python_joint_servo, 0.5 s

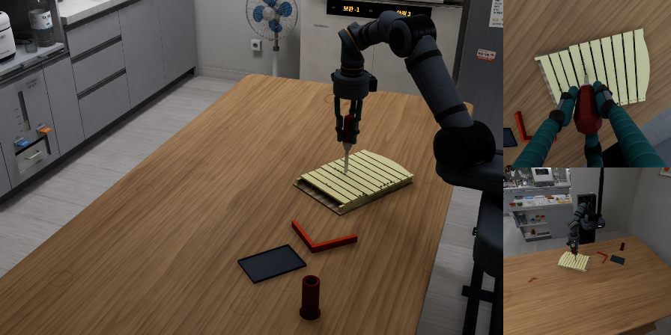R joints 4 37 39 76 -22 76 121, 546 -300 164, 0 -2 -100, -5 -100 2, 32. Torso joints 710. Base. Camera 192 1249 945, 34 -80 -49, -92 -39 -2
arm.servo_j([0.070, 0.639, 0.687, 1.325, -0.391, 1.320, 2.117])
arm.gripper.move(0.032)
torso.move(0.710)
base.move(0.000, 0.000, 0.000)

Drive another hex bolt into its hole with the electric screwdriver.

arm.servo_j([0.068, 0.640, 0.707, 1.319, -0.384, 1.300, 2.126])
arm.gripper.move(0.020)
